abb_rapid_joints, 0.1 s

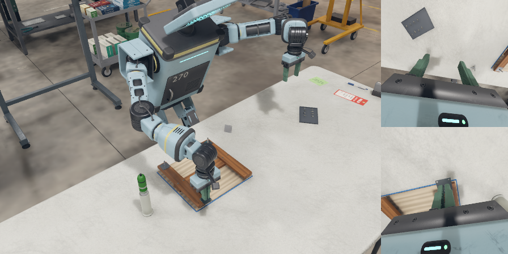R joints 104 33 -86 51 -96 82 -161, 649 -343 82, 0 0 -100, -2 -100 0, 5. L joints 124 62 -84 106 98 -102 45, 471 341 283, 0 0 -100, 0 -100 0, 70. Torso joints 418. Base. Camera 1375 -924 1122, -65 47 -60, 61 79 -4
T_ROB_R: MoveAbsJ [104.2,33.2,-86.5,51.2,-95.8,82.0,-160.8], vmax, fine, tool0;
T_ROB_R: g_MoveTo 4.5;
T_ROB_L: MoveAbsJ [124.0,62.3,-83.5,106.3,98.1,-102.3,45.0], vmax, fine, tool0;
T_ROB_L: g_MoveTo 70.3;
Set_torso [418.1];
Set_base [0.0,0.0,0.0];

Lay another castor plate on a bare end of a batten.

T_ROB_R: MoveAbsJ [104.1,33.9,-86.5,52.6,-95.9,82.0,-160.2], vmax, fine, tool0;
T_ROB_R: g_MoveTo 0.2;
Set_base [0.0,-0.1,0.0];
